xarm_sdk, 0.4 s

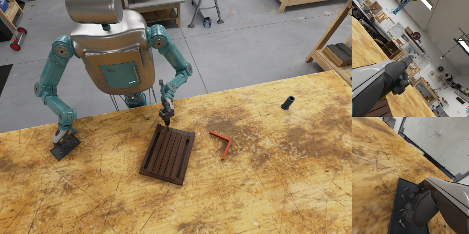R 448 -361 8, 14 5 -99, 33 -94 0, 3, tips 18 34 107, 19 60 108, 7 44 74. L 506 181 258, 65 -75 11, -75 -66 -5, 0, tips 65 -95 80, 22 -32 68, 5 -29 65. Base. Camera 965 223 961, -54 6 -84, 14 99 -3
right.set_servo_cartesian([447.7, -360.8, 8.4, -179.9, -8.4, 19.3])
right.set_gripper_position(24)
right.move_thumb(18.1, 33.9, 106.6)
right.move_index(18.7, 59.7, 107.9)
right.move_middle(6.6, 43.6, 73.6)
left.set_servo_cartesian([506.4, 181.5, 257.7, -23.9, -82.9, 154.9])
left.set_gripper_position(0)
left.move_thumb(65.1, -95.2, 79.8)
left.move_index(21.6, -32.2, 68.0)
left.move_middle(4.7, -28.8, 65.2)
base.move(0.0, 0.0, 0.0)

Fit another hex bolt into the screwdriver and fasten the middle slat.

right.set_servo_cartesian([447.4, -360.6, 8.5, -179.9, -8.5, 19.3])
right.set_gripper_position(25)
right.move_thumb(18.2, 33.6, 106.6)
right.move_index(18.7, 59.7, 107.8)
right.move_middle(6.6, 43.7, 73.1)
left.set_servo_cartesian([506.6, 181.6, 252.7, -25.0, -83.3, 156.1])
left.move_thumb(64.5, -96.1, 80.1)
left.move_index(22.3, -35.8, 62.3)
left.move_middle(5.3, -34.3, 57.5)
